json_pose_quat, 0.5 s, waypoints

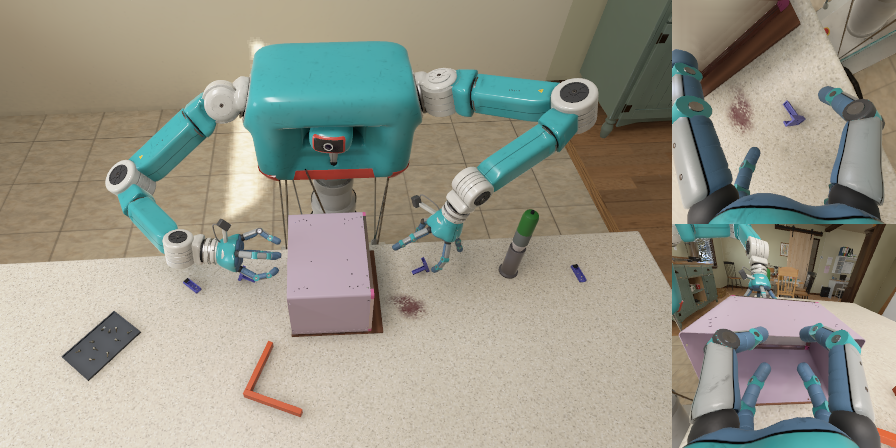R 441 -143 156, 9 99 -5, 77 -10 -63, 50, tips 0 -32 123, 31 0 123, 0 32 123, -31 0 123. L 385 217 81, 10 -37 -92, -97 -25 0, 93, tips 0 55 123, 96 0 108, 0 -52 124, -96 0 108. Base. Camera 1151 -21 1088, -65 2 -76, 3 100 -1
{"right": {"position": [0.441, -0.143, 0.156], "rotation": [0.608, -0.668, -0.283, -0.322], "gripper": 0.050, "thumb": [0.000, -0.032, 0.123], "index": [0.031, 0.000, 0.123], "middle": [0.000, 0.032, 0.123], "ring": [-0.031, 0.000, 0.123]}, "left": {"position": [0.385, 0.217, 0.081], "rotation": [0.119, 0.777, -0.599, 0.155], "gripper": 0.093, "thumb": [0.000, 0.055, 0.123], "index": [0.096, 0.000, 0.108], "middle": [0.000, -0.052, 0.124], "ring": [-0.096, 0.000, 0.108]}, "base": [0.000, 0.000, 0.000]}

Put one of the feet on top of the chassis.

{"right": {"position": [0.441, -0.144, 0.156], "index": [0.031, 0.000, 0.124], "middle": [0.000, 0.031, 0.123], "ring": [-0.032, 0.000, 0.123]}, "left": {"gripper": 0.068, "thumb": [0.000, 0.041, 0.123], "index": [0.095, 0.000, 0.109], "middle": [0.000, -0.039, 0.124], "ring": [-0.096, 0.000, 0.109]}}
